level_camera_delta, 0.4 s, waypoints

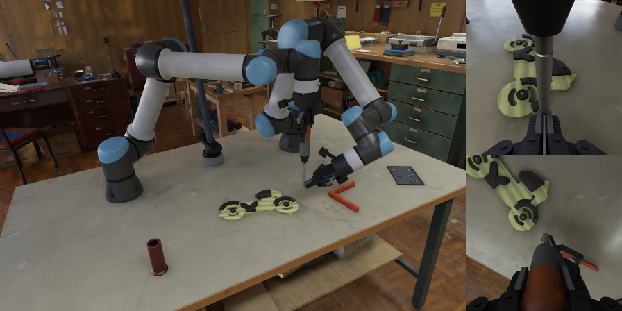R 214 418 992, 0 100 -1, 52 1 85, 35. L 238 608 990, -84 54 7, 9 0 100, 2. Camera 1445, -3 44 90, 100 7 0

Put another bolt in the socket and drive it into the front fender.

R500499500500500500466 L500500500500500500515
